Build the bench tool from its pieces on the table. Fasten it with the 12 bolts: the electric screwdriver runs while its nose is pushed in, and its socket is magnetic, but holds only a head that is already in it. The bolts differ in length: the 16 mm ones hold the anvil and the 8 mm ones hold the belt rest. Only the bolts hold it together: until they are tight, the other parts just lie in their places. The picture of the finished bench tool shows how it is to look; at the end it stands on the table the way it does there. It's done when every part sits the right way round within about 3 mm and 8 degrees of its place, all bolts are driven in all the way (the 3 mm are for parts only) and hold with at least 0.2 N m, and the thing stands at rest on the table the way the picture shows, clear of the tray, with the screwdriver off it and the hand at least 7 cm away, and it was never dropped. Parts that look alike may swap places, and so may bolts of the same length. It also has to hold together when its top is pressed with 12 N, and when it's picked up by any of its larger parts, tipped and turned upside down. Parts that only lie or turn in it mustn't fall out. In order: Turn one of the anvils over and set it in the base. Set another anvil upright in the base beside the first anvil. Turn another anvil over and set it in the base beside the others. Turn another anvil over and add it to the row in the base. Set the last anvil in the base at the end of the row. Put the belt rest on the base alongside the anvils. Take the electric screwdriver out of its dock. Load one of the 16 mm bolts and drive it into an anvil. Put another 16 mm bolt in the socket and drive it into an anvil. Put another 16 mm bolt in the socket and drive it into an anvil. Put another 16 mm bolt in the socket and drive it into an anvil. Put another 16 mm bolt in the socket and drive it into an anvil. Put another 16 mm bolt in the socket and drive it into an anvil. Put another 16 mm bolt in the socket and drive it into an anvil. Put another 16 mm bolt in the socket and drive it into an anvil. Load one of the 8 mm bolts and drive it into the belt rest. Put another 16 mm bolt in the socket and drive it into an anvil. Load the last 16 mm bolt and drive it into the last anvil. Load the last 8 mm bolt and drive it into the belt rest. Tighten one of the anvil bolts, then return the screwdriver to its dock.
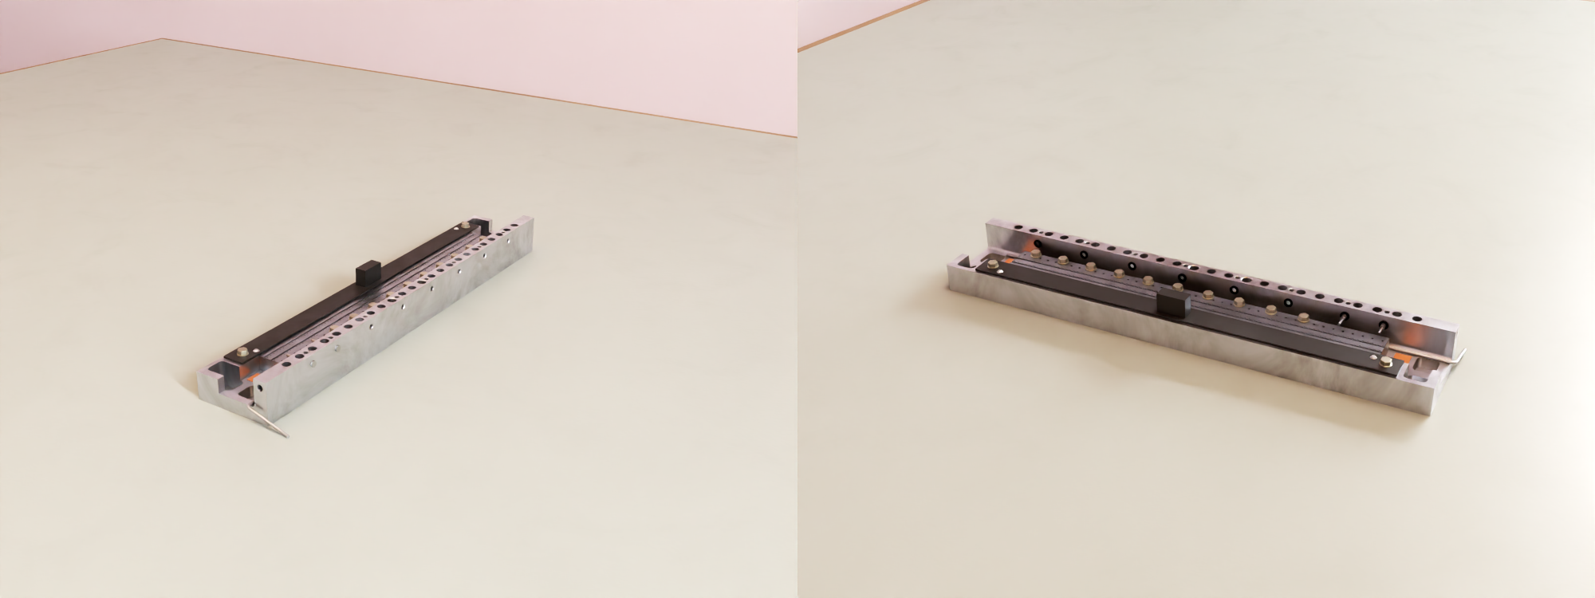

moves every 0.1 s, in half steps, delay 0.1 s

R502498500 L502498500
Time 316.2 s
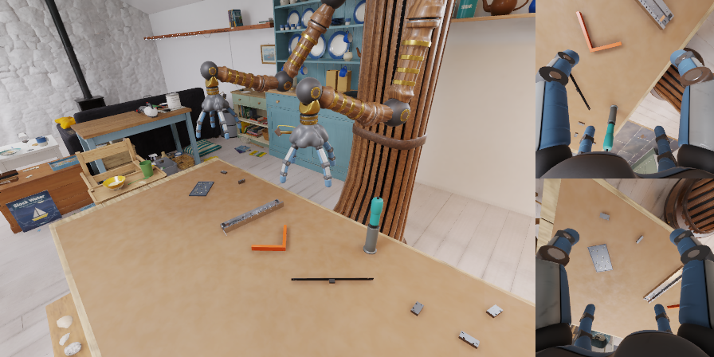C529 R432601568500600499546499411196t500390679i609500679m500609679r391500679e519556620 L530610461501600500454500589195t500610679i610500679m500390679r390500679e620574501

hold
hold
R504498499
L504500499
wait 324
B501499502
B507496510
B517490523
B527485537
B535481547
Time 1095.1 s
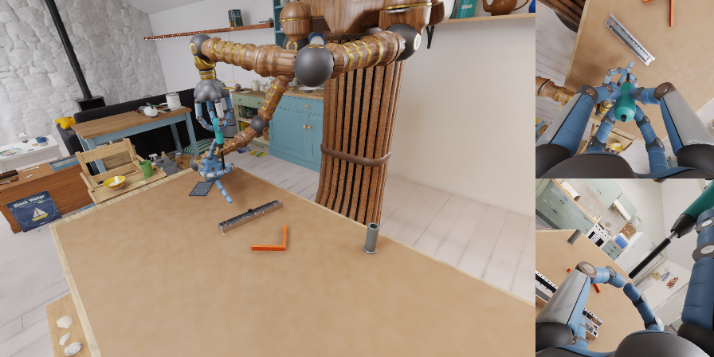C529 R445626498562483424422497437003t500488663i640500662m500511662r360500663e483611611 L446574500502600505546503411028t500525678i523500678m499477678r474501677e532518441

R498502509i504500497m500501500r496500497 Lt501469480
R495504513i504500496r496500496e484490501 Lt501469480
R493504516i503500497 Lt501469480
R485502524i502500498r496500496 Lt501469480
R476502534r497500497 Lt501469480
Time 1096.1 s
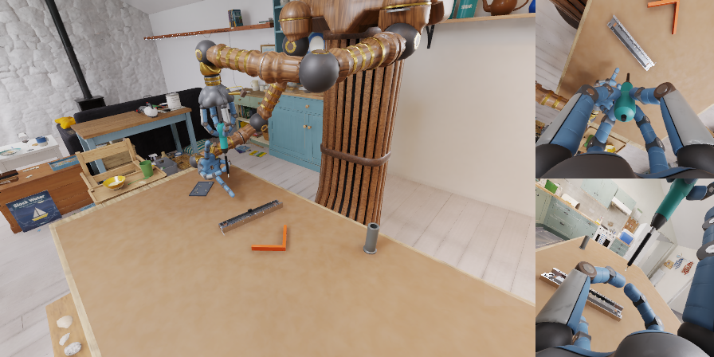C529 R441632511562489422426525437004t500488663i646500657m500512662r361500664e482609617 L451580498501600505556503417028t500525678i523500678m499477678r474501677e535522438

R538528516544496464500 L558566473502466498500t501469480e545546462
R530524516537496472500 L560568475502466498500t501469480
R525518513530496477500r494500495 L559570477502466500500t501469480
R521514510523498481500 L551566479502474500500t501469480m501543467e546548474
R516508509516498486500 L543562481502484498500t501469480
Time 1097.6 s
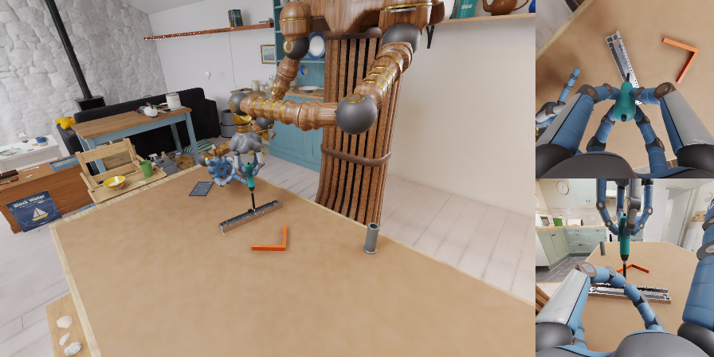C529 R450641516563500422445571456004t500488663i646500657m500512662r354500658e491611625 L473621489501600507582503443028t500525678i523500678m500477678r474501677e558549424

Lt501469480
Lt501469480
L502498500t501469480
Lt501469480
Lt501469480
Lt501469480
Lt501469480
Lt501469480
Lt501469480
Lt501469480
Lt501469480
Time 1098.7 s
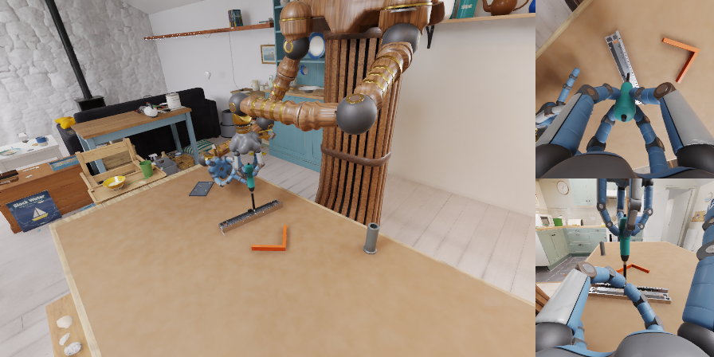C529 R450641516563500422445571456004t500488663i646500657m500512662r354500658e491612625 L473621489501600507582503443028t500525678i523500678m499477678r474501677e558549424

Lt501469480
Lt501469480
Lt501469480
Lt501469480
Lt501469480
Lt501469480
Lt501469480
Lt501469480
Lt501469480
Lt501469480
Lt501469480
Lt501469480
Lt501469480
Lt501469480
Lt501469480
Lt501469480
Lt501469480
Lt501469480
Lt501469480
Lt501469480
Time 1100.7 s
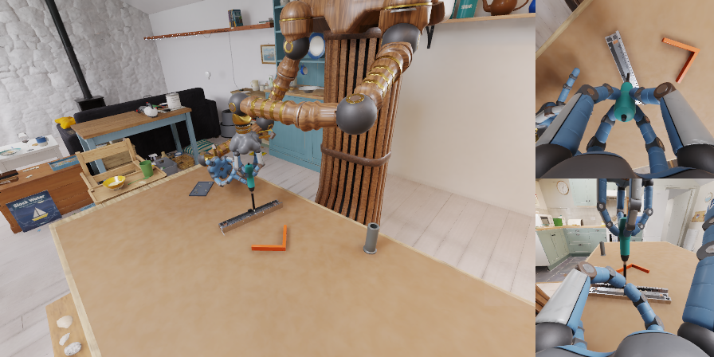C529 R450641516563500422445571456004t500488663i646500657m500512662r354500658e491612625 L473621489501600507582503443028t500525678i523500678m499477678r474501677e558549424

Lt501469480
L504498499t501469480
L502502500t501469480
L502504500t501469480
L504502499t501469480
L504502499t501469480m500543467e500496500
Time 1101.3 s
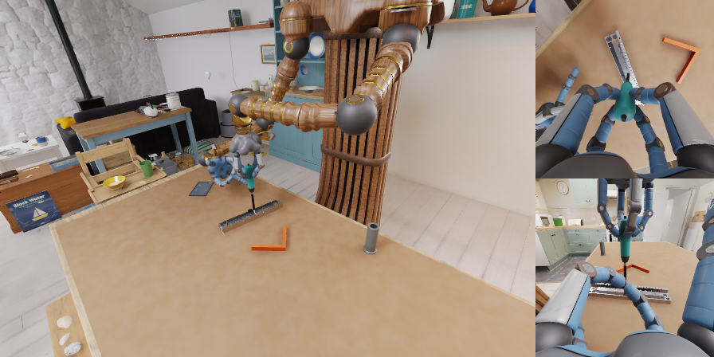C529 R450641516563500422445571456004t500488663i646500657m500512662r354500658e491612625 L473622489501600507582503443028t500525678i523500678m499477678r474501677e558550425

L504502501t501469480
Lt501469480
L504500501t501469480
Lt501469480
L502500500t501469480
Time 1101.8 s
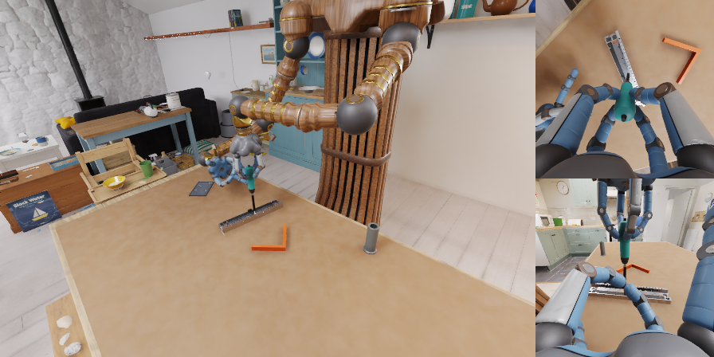C529 R450641516563500422445571456004t500488663i646500657m500512662r354500658e491611625 L473623489501600507582503443028t500525678i523500678m499477678r474501677e558550425

L502500500t501469480
L502502502t501469480
Lt502469480
Lt502469480
Lt502469480
